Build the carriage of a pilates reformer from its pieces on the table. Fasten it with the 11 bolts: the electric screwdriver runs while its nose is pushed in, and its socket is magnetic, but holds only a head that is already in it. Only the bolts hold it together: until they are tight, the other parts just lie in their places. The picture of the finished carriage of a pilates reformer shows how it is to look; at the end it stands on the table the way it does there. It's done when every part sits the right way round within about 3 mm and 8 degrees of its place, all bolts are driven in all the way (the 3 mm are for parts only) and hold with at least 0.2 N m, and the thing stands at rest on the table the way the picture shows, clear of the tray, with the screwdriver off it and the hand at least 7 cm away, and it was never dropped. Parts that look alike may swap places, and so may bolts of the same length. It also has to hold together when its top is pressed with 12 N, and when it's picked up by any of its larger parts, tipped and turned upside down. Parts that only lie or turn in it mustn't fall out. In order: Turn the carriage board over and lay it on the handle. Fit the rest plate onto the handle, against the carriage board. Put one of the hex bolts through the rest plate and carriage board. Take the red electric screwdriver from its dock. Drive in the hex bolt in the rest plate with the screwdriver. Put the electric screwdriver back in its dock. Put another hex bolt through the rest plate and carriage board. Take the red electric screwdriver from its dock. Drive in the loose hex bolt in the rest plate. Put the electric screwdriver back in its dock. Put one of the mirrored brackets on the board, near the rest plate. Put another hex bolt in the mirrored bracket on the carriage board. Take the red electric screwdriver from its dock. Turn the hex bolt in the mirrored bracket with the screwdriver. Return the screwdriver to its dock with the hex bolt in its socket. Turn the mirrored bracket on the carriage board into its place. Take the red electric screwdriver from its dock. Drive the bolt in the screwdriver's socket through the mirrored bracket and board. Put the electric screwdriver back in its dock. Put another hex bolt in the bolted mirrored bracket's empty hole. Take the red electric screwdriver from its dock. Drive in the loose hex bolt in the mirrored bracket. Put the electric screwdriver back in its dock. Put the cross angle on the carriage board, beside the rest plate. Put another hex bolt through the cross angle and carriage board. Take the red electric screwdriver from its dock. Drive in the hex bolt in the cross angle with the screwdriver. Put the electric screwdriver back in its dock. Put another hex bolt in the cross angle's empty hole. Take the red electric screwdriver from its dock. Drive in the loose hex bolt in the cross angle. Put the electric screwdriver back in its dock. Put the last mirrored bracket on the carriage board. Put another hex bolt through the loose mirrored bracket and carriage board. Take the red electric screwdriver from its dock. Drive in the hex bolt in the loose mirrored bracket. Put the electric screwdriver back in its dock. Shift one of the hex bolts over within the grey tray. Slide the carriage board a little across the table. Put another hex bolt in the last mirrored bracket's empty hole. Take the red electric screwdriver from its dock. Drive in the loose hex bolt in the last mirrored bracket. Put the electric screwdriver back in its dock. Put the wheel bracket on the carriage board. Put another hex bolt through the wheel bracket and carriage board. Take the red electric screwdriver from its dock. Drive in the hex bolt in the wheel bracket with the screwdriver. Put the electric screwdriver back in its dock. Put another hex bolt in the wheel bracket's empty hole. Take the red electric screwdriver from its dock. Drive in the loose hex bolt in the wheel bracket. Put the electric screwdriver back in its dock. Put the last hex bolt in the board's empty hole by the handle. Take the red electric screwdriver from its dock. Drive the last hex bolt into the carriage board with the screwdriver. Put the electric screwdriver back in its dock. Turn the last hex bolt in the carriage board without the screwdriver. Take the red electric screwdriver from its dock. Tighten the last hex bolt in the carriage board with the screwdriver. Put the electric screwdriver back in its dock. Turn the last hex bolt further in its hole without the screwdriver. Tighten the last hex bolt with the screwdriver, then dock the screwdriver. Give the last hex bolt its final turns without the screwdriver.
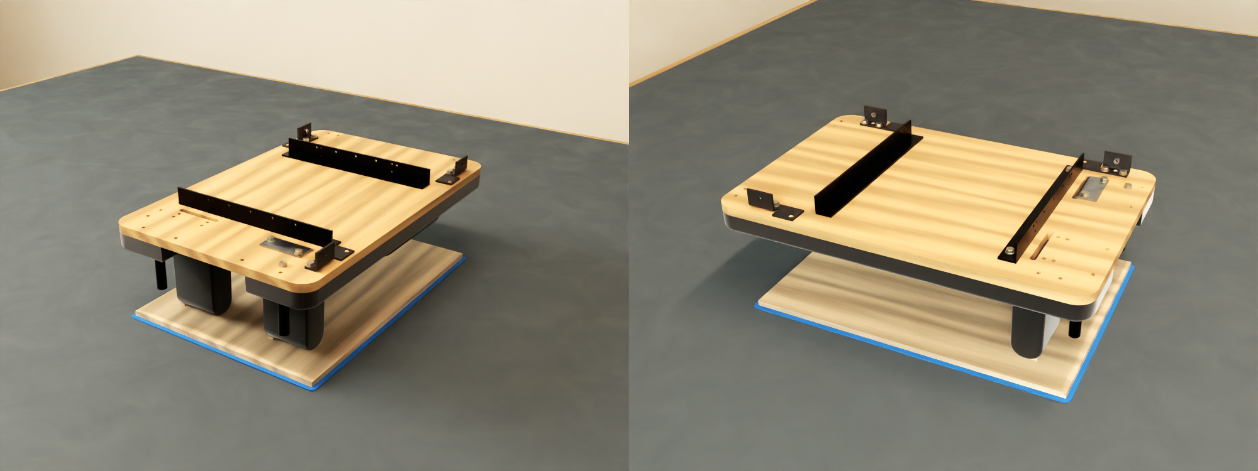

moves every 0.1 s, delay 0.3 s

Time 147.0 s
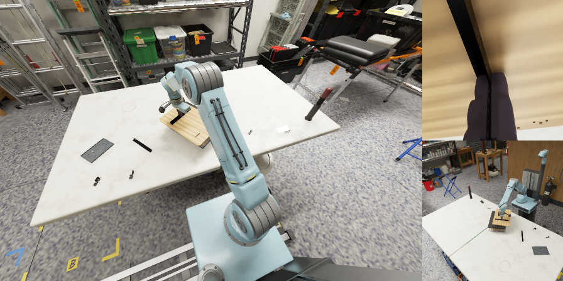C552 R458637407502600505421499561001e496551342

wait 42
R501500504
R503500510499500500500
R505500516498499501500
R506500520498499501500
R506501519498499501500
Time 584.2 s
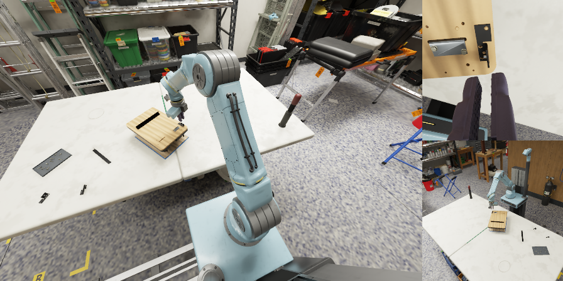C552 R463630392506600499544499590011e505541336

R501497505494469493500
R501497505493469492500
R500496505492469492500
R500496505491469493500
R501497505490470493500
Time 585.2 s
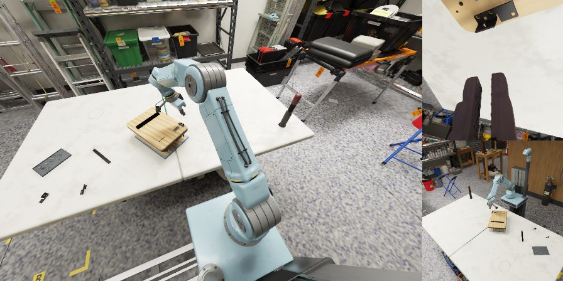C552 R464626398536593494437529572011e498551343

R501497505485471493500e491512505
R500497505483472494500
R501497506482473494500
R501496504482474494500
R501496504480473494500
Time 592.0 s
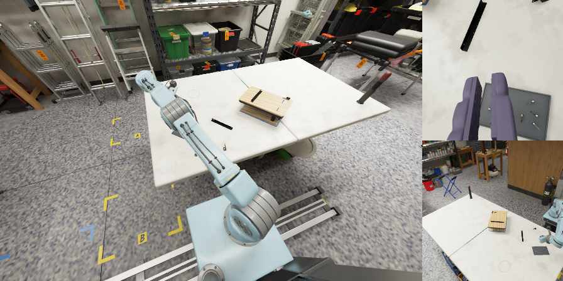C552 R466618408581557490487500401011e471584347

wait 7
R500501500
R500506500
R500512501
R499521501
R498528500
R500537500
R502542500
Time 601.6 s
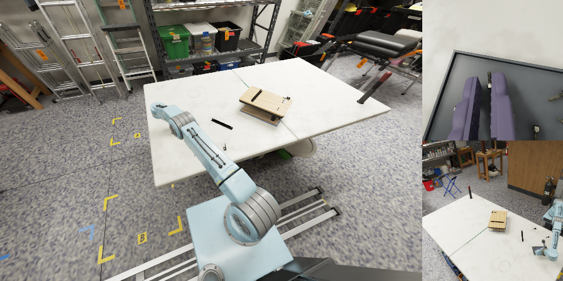C552 R467662410581558492490500400011e473605354

hold
R500500500
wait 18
R499501500
hold
hold
hold
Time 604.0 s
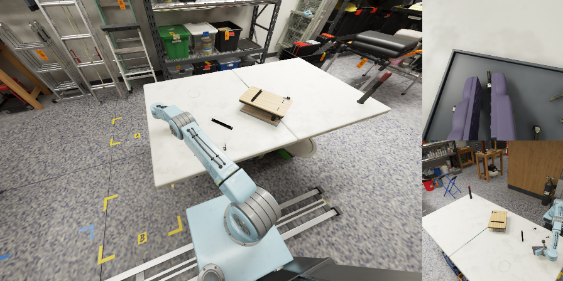C552 R467663410581558492490500400011e473605354

R500501500500500500497
hold
hold
hold
hold
R499501500
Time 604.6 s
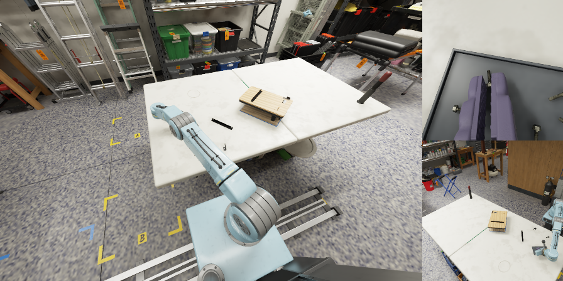C552 R467663410582557492491500400007e473605354

R499500501
hold
R500498500
R500496500
R500496501
hold
R500500500
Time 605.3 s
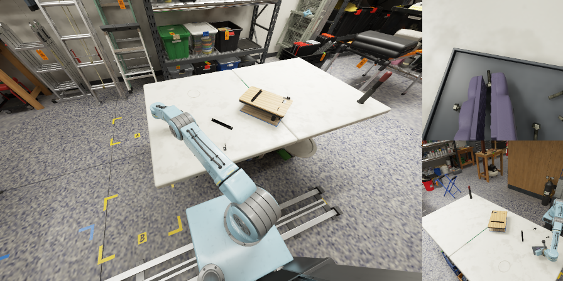C552 R467662410582557492490500400007e473606354

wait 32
R500496500
R500490501
R500481501
R501472500
R508464501503501500500
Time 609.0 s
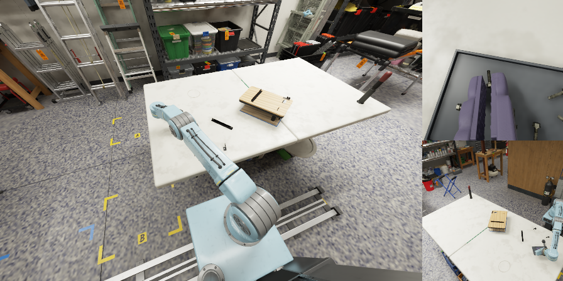C552 R467661410582557492491500400007e473605353

R518460504507504501500
R530466507511507503500
R540477509515509504500
R546488512518511504500e540461509
R549494514520512504500
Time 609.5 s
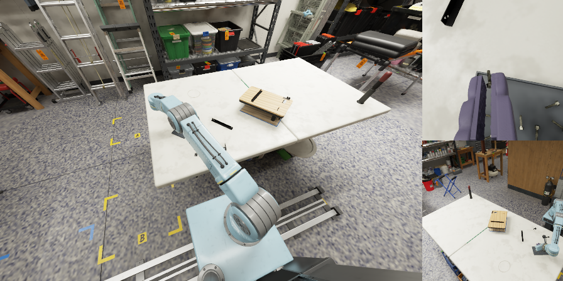C552 R470645411581558493488505401007e476590352

R549497515519512504500
R549497515519513505500
R551497515519514506500
R551497512518514506500e541481503
R551498511518514506500
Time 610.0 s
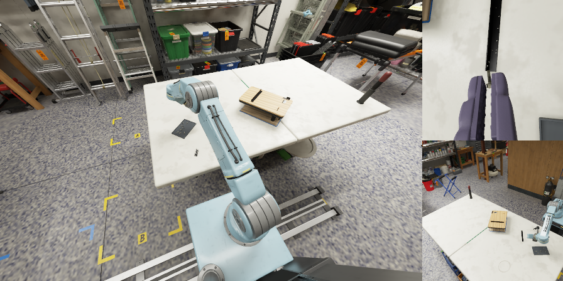C552 R495638417576565498467535412007e496570356

R552498512518514505500
R553497513518514506500
R552496512517514507500
R551496511517515507500e537491498
R551496513517516506500
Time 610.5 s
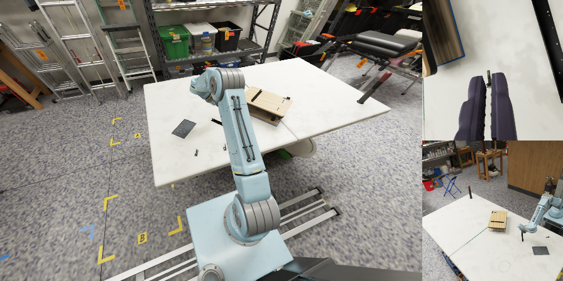C552 R524637424568573503442557441007e517560357

R552496514516515507500
R550495515516515507500
R551496515516516508500
R549499514515516508500e534504500
R549500513515516508500
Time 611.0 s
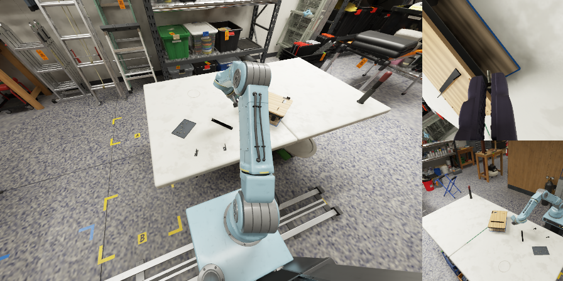C552 R552635431560579509423561480007e536556356

R550499513515516508500
R549497513514516508500
R548495512513516509500
R550496513513517509500
R551497514514517509500
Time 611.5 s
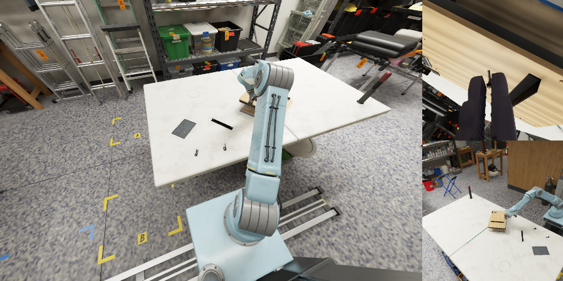C552 R580634438552584516415548522007e554558356

R551498514513517510500e533525502
R549497512512517510500
R545497511511516509500
R539496511510513508500
R533497509508511507500
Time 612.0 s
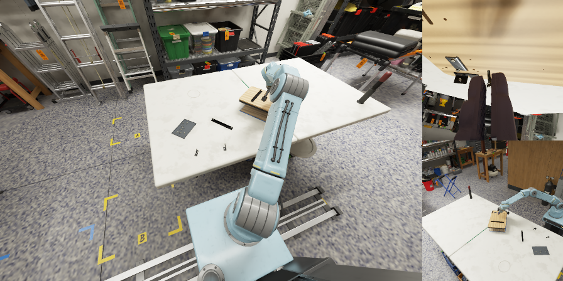C552 R607632445543588522422523558007e570568357

R526500507506509505500
R517503505504506503500
R509505502502504502500
R504506501
R501505501
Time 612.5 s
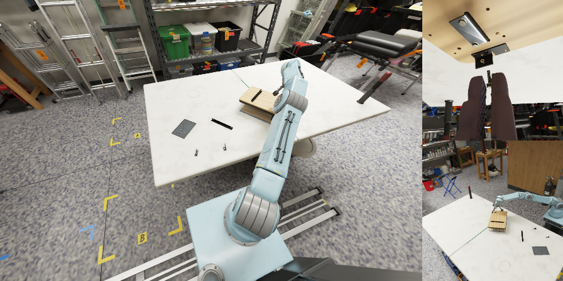C552 R627631450536589527437502578007e579587361

R500503502
hold
hold
hold
hold
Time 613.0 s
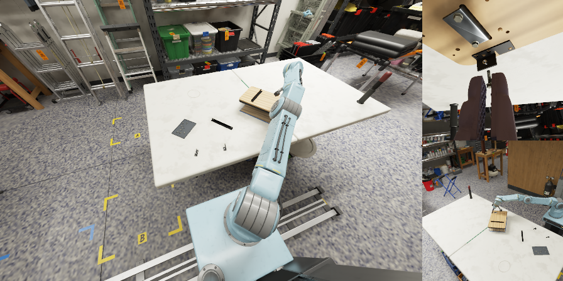C552 R630633451535589527440499580007e579595363

hold
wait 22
R499503500
R498507500
R499508500500499500500
R500508500
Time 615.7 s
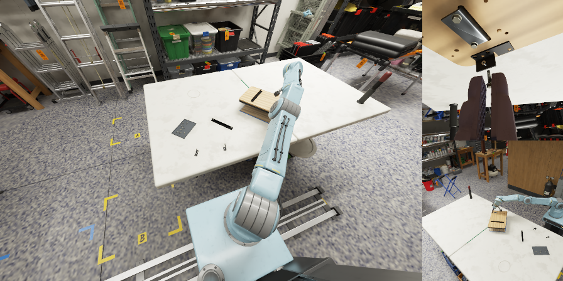C552 R630633451535589527440500580007e579596363

R501505500
R500503501
R500502501
hold
hold
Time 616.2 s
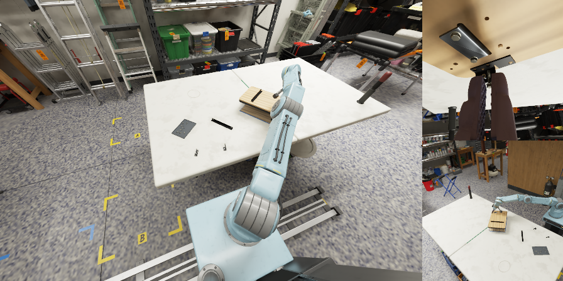C552 R629637451535589528439500579007e580593362

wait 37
R500500499499500499500
R500500499497500498500
R499500500497500498500
hold
hold
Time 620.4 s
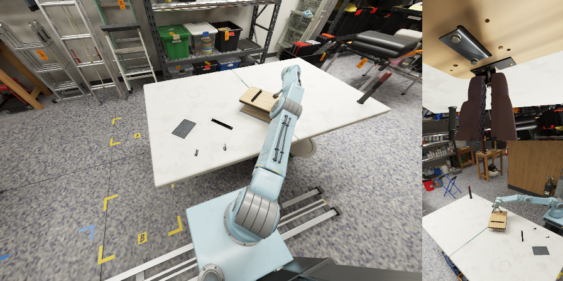C552 R629637451536589526439501579007e579594363

hold
hold
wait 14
R502500500503500501500
R502500500506500503500
R500498499505500502500
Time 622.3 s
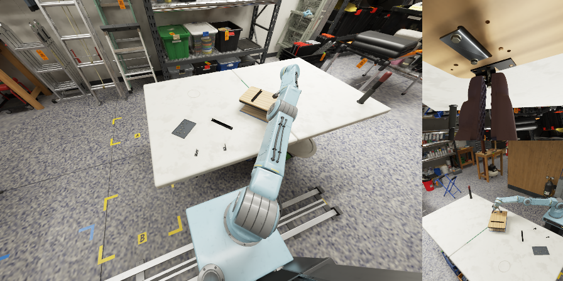C552 R629637451537590525439503579007e578599364

R498500501502500501500
R499500501
hold
hold
hold
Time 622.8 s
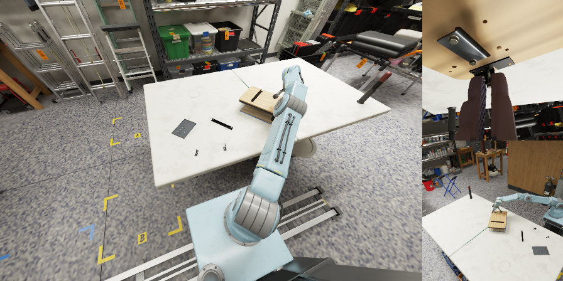C552 R629637451535589530439497579007e581590361

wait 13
R501500500498500500500
R501500500496500501500
R499501500
hold
hold
hold
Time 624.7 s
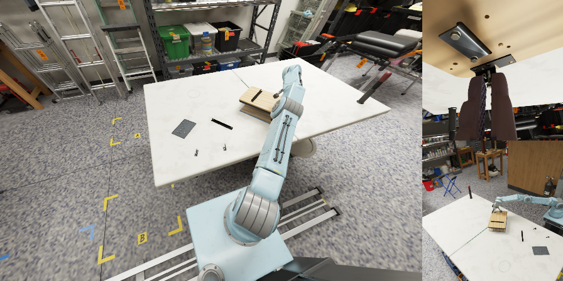C552 R630637451534590528439499579007e579596363

hold
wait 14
R500501500
R500503500e500505500
R500505500
R500507500e500508500
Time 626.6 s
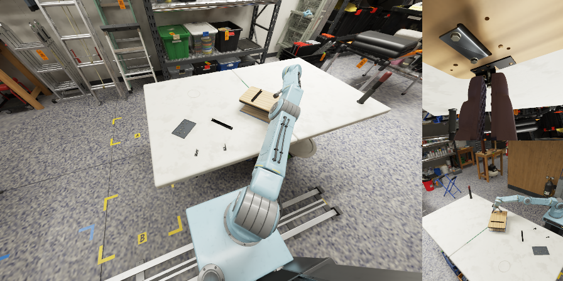C552 R630637451534590527439499579007e579597363

R500504500
R500504500
hold
hold
hold
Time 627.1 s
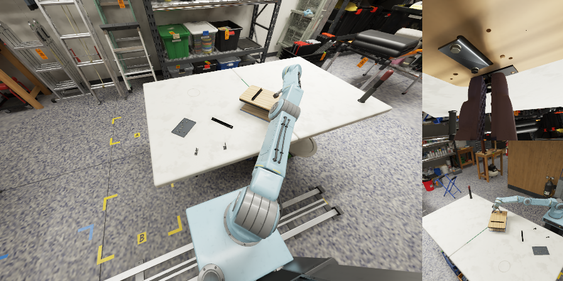C552 R629637451534590527439499579007e579597363

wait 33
R500501500e499505501
R500502500
hold
hold
hold
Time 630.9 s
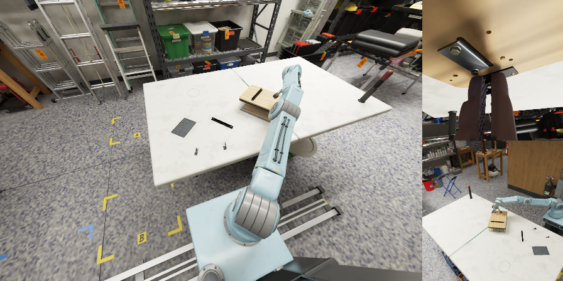C552 R630637451534590527439499579007e579597363

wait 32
R500500500500500500504
hold
hold
hold
hold
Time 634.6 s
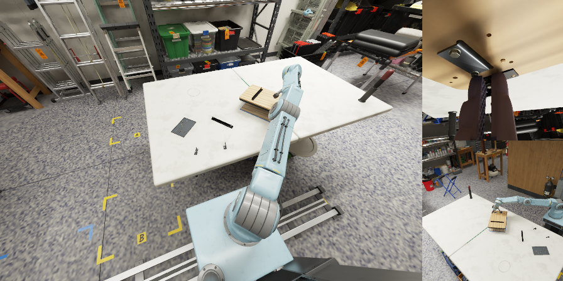C552 R630637451534590527439499579008e579597363

hold
hold
hold
hold
hold
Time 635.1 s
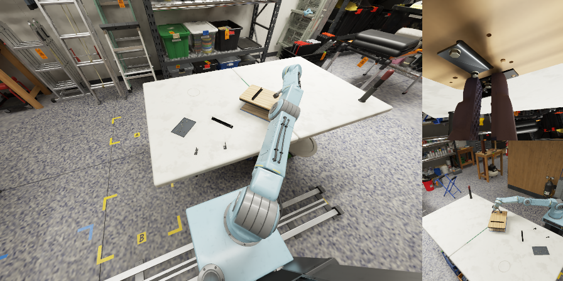C552 R630637451534590527439499579011e579597363

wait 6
R500498500
R500493500e500493500
R500488500e500487500
R500487500e500487500
R500494500
hold
R500500500
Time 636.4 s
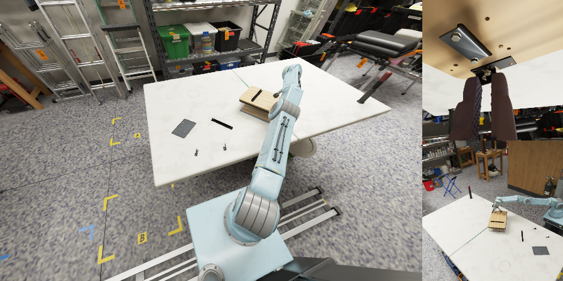C552 R630637451534590527439499579011e579598364

hold
hold
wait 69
R500497500
R499491500
R496484495500502503535
